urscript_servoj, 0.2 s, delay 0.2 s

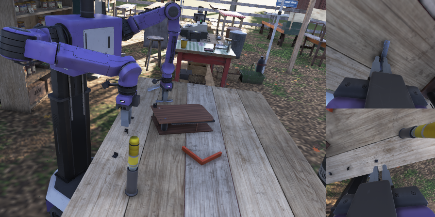R joints 108 53 66 106 -55 -93 56, 494 -231 206, 0 0 -100, 36 -93 0, 13. L joints 128 33 -23 124 -5 4 16, 283 421 16, 0 0 -100, 78 -62 0, 10. Torso joints 779. Base. Camera 1010 -873 685, -44 78 -45, 84 53 10
servoj([1.8819, 0.9292, 1.1442, 1.8518, -0.9559, -1.6185, 0.9824]) # right
rq_move(221) # right
servoj([2.2422, 0.5755, -0.4085, 2.1702, -0.0943, 0.0617, 0.2743]) # left
rq_move(227) # left
set_torso([0.779])
set_base([0.000, 0.000, 0.0000])

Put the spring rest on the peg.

servoj([2.2418, 0.5772, -0.4094, 2.1710, -0.0958, 0.0641, 0.2729]) # left
rq_move(208) # left
set_base([0.000, 0.000, 0.0001])
